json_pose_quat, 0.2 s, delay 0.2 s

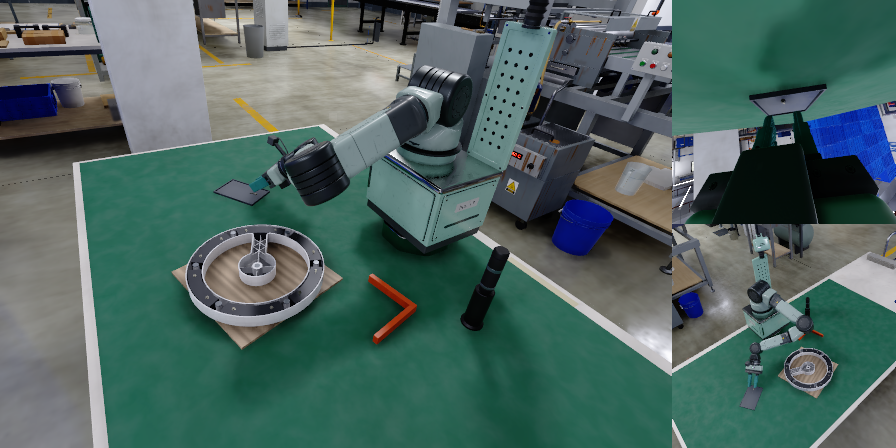R 322 -380 43, 48 -62 -62, 79 62 0, 27. Camera 659 572 616, -45 -68 -58, -85 52 6
{"arm": {"position": [0.322, -0.380, 0.043], "rotation": [0.393, 0.394, 0.809, -0.191], "gripper": 0.027}}

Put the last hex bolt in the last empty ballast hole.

{"arm": {"position": [0.326, -0.383, 0.034], "rotation": [0.391, 0.399, 0.806, -0.194], "gripper": 0.012}}
